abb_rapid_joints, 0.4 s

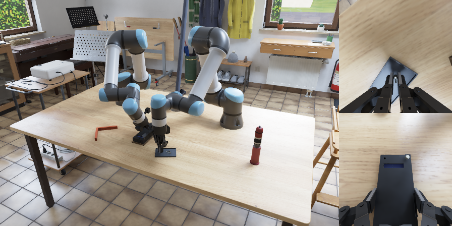R joints 29 33 95 96 74 24, 402 1 32, -58 0 -82, -1 100 0, 71. L joints 13 22 114 135 90 163, 549 168 37, -1 0 -100, -51 -86 0, 8. Camera 1565 768 819, -79 -42 -44, -46 89 -2
T_ROB_R: MoveAbsJ [29.1,32.8,95.0,96.1,73.7,24.1], vmax, fine, tool0;
T_ROB_R: g_MoveTo 71.5;
T_ROB_L: MoveAbsJ [13.0,22.0,113.6,135.4,89.9,162.6], vmax, fine, tool0;
T_ROB_L: g_MoveTo 8.2;

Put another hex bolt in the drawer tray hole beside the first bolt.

T_ROB_R: MoveAbsJ [29.1,32.8,95.0,96.1,73.7,24.2], vmax, fine, tool0;
T_ROB_R: g_MoveTo 60.0;
T_ROB_L: MoveAbsJ [13.1,22.2,113.7,135.8,89.9,163.0], vmax, fine, tool0;
T_ROB_L: g_MoveTo 6.8;
